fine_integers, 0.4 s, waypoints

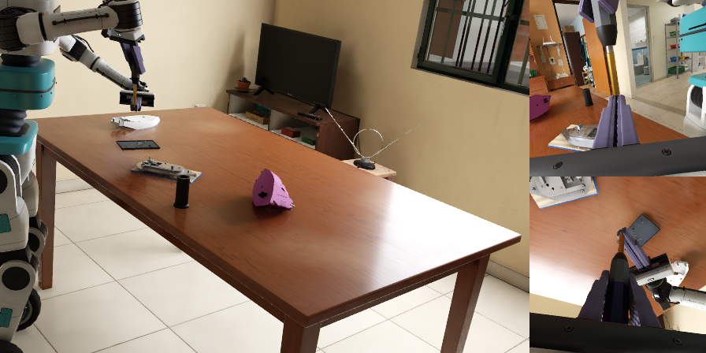R 404 173 319, 34 33 -88, -69 72 0, 29. L 399 176 179, -9 -100 -1, -100 9 0, 2. Base. Camera 335 -2084 726, 24 92 -32, 97 -21 12
40408,17350,31929,-9946,24806,2548,2900,39936,17588,17884,11464,-12608,11342,165,0,0,0

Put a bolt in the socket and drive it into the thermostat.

40307,17222,31389,-10000,24916,2473,1899,39750,17533,17361,11376,-12498,11415,0,-13,-1,-3
